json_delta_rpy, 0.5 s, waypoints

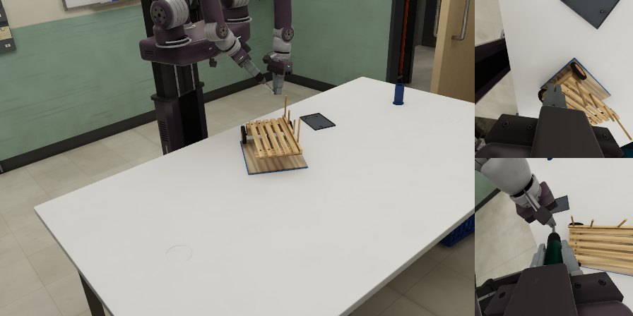R 288 -31 296, 17 63 -76, 84 -50 -23, 31. L 317 83 178, -6 -17 -98, 96 -27 -1, 2. Base. Camera 1249 -1344 794, -56 69 -47, 80 60 -8

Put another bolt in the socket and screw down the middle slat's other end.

{"right": {"position": {"x": -0.3, "y": -0.5, "z": 1.7}, "grip": 0.22}, "left": {"position": {"x": 0.1, "y": -0.2, "z": -0.7}, "grip": 0.15}, "base": {"forward": -0.4, "left": -0.7, "turn_left": -0.1}}
